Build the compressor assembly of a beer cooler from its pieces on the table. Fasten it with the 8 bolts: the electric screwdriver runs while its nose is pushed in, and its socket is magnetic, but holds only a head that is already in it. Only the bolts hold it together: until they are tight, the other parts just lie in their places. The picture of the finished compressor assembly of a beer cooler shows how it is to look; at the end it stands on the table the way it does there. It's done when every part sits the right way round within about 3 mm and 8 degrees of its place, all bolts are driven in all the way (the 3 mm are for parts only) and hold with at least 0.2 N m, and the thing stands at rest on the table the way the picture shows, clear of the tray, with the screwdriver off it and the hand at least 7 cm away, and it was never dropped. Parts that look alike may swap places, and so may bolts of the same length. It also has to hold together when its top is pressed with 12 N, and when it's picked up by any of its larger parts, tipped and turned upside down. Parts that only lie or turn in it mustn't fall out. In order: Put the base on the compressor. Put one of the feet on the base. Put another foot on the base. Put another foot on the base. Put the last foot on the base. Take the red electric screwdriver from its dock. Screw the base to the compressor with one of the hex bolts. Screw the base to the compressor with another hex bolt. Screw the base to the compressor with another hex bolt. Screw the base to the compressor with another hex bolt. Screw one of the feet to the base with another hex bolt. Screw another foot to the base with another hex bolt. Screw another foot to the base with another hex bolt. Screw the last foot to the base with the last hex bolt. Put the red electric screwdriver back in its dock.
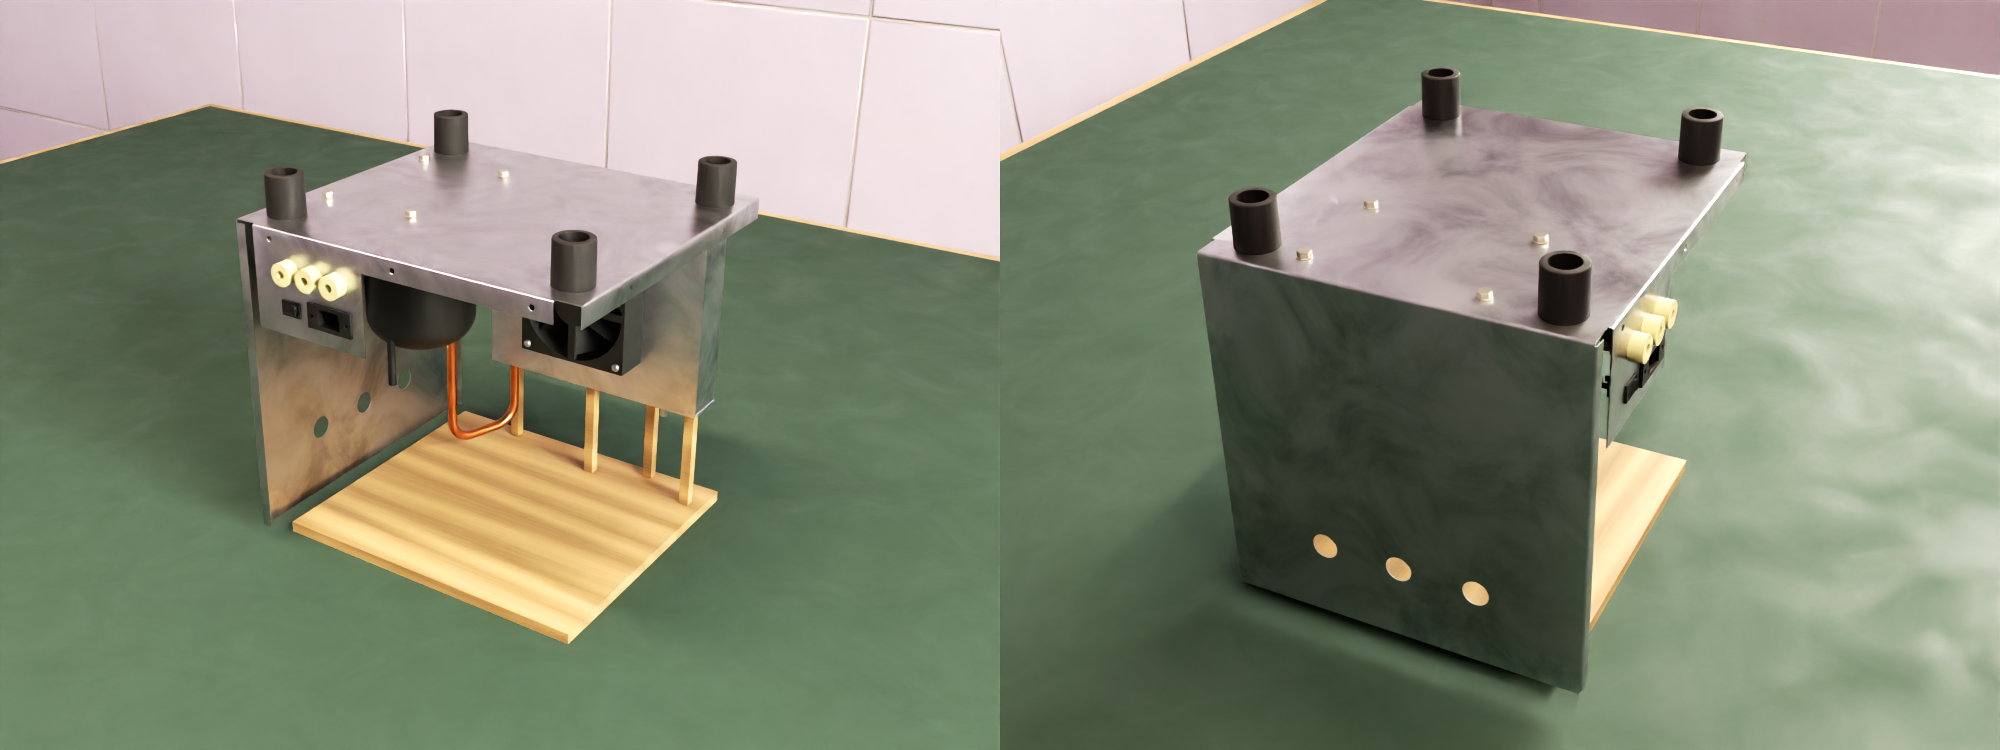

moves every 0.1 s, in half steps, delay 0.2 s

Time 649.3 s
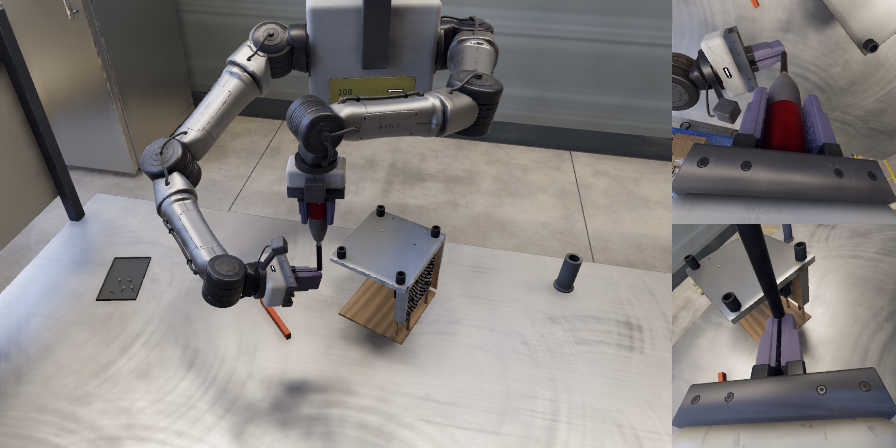C540 R492688431591526531532501405002e413661488 L494651432500600500600500496034e563616473

R504500496
R506498500
R504498501
R502498504
R499498504
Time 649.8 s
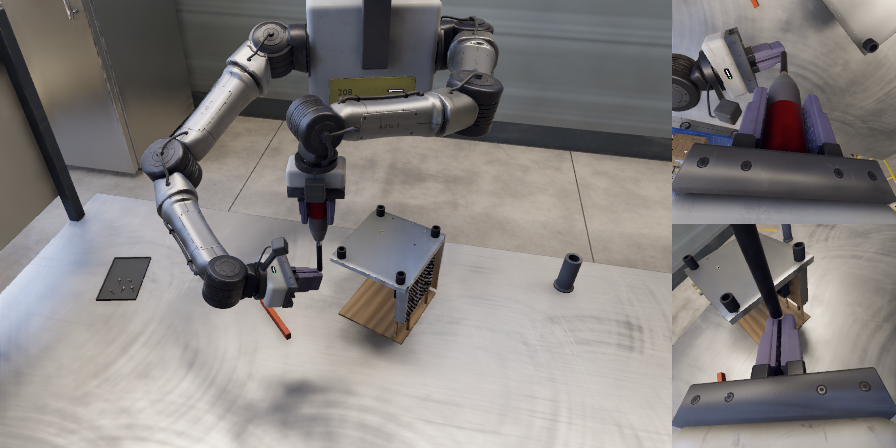C540 R492688431591527531532501405002e413661488 L494651432500600500600500496034e562616473

R496498502
hold
hold
R500498497
hold
hold
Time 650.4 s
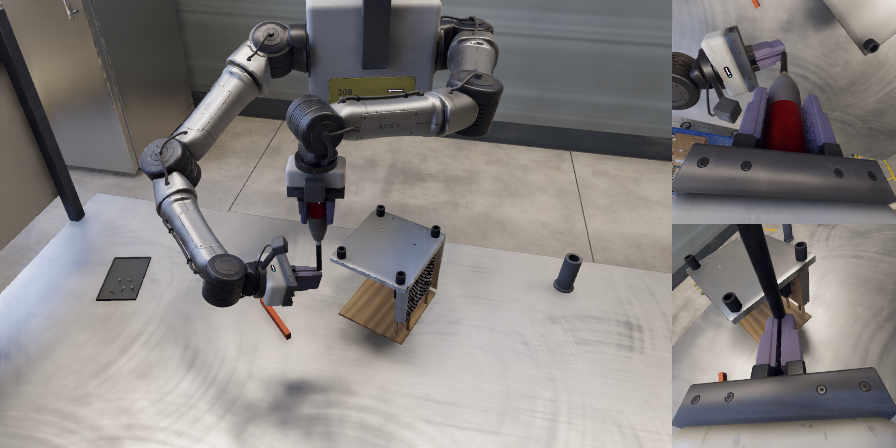C540 R492688431591527531532501405002e413661488 L493650432499600500600501496034e563616473

hold
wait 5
L500500500500506500500
L500500500500518500500
L500500500500520500500
hold
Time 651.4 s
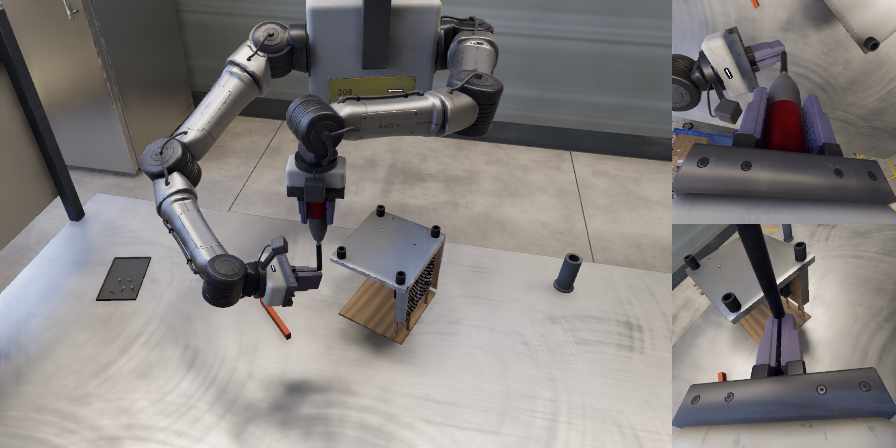C540 R492688431591527531532501405002e413661488 L493650432499600500600500493034e563616473

R500500500
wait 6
R501498499
hold
hold
hold
R501500499
R500502497
R501502496
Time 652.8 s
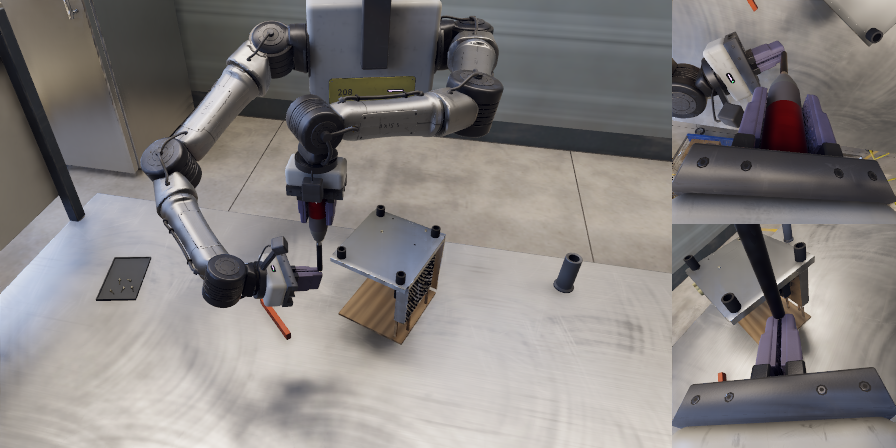C540 R492687431591527531532501405002e413661488 L494650432500600500599500486034e563616473

R501502496
hold
hold
hold
hold
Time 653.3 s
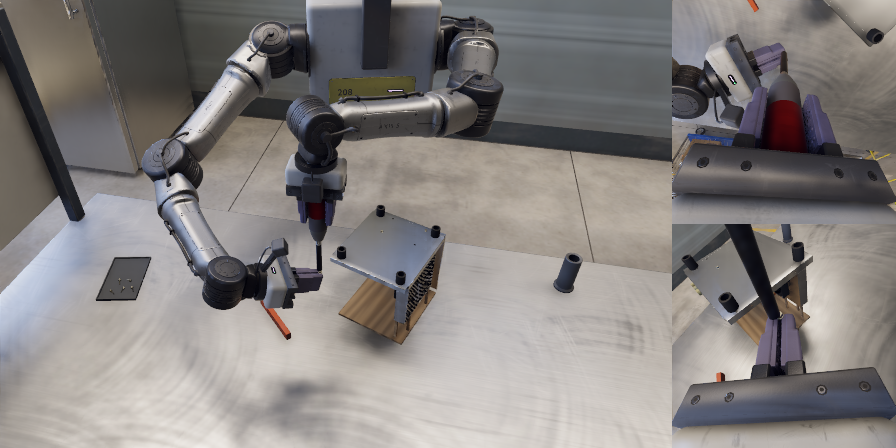C540 R492688430591526531532501405002e414661488 L493651432499600500599501486034e563616473

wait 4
R500500500
R499500504
R497500506
R496498504
R499496501
R500496500
R500496500
R497496500
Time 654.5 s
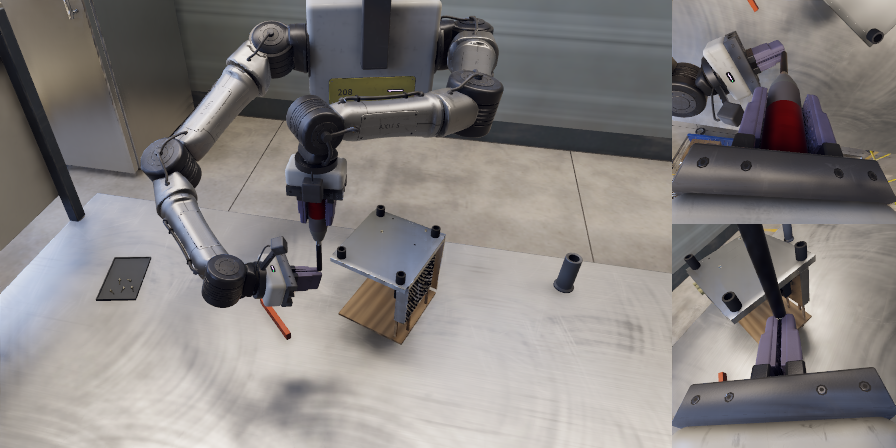C540 R492688431591526531532501405002e413661488 L494651432499600500599501486034e563616473

R497498497
R500498494
R503498494
R504496498
R503498503
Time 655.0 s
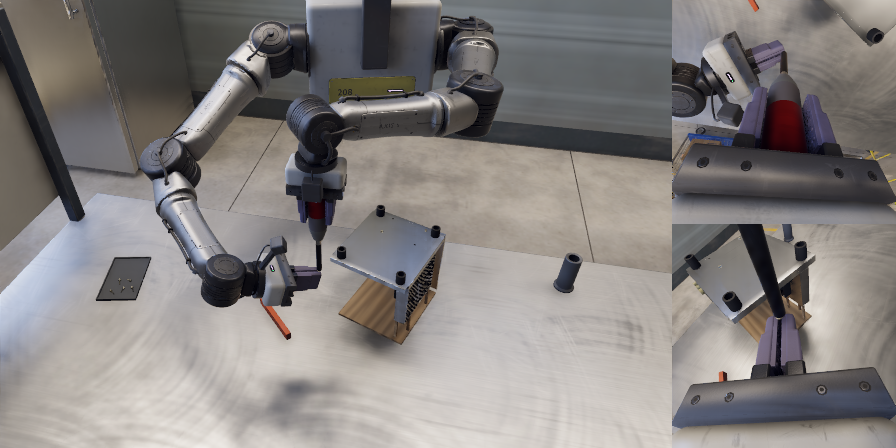C540 R492688431591527531532501405002e413661488 L493650432499600500599501486034e563616473

R499498504
R497500503
R496500502
hold
R499498499499498499500
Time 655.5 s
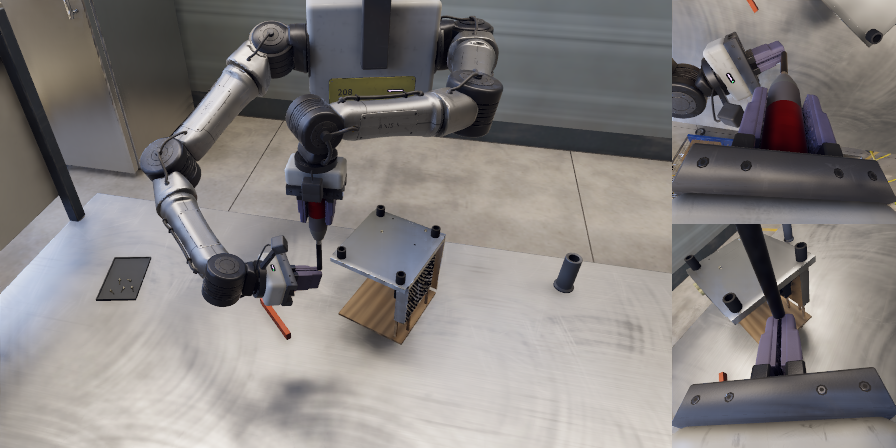C540 R492687431591527531532501405002e412661488 L493650432500600500599500486034e562616473

R501498499
hold
hold
hold
hold
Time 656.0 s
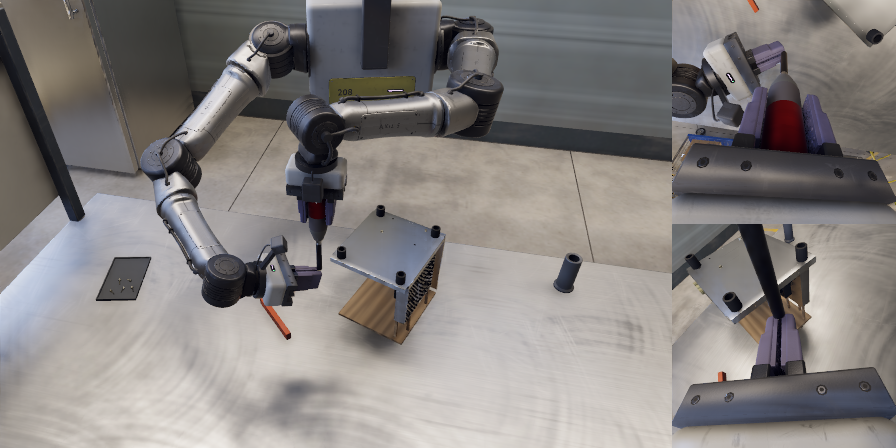C540 R492687431591526531532500405002e413661488 L494650432499600500599501486034e563616473

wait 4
L499500499499508499500
L500500500499518499500
L500500500499518499500
L500500500500510500500
hold
hold
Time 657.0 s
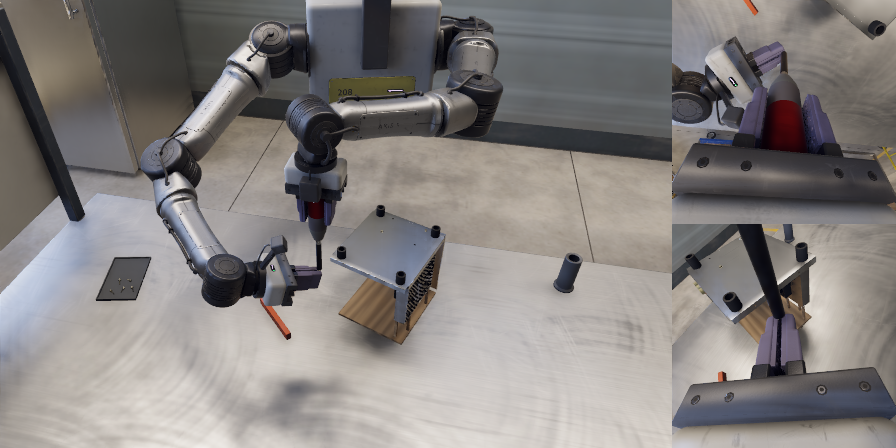C540 R492687431591526531532500405002e413661488 L493650432500600500597500477034e562616473

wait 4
L500500500500502500500
L500500500500512500500e501494501
Re499496499 L500500500500520500500
L500498500500516500500
hold
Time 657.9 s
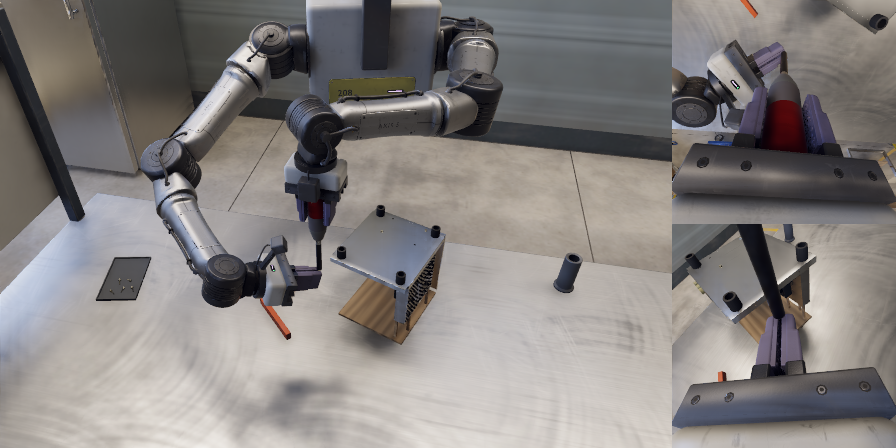C540 R492688431591526531532500405002e413661488 L493651432500600500595500470034e562616473

hold
hold
hold
hold
hold
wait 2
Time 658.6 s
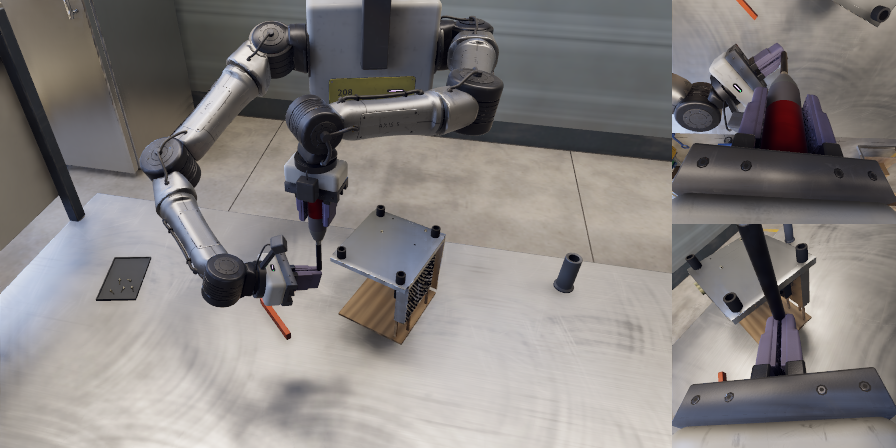C540 R492687431591526531533500405002e413661488 L493651432500600500594500465034e563615473

R500502497
R501502496
R501500496
R501500496 L500496500
R501500496
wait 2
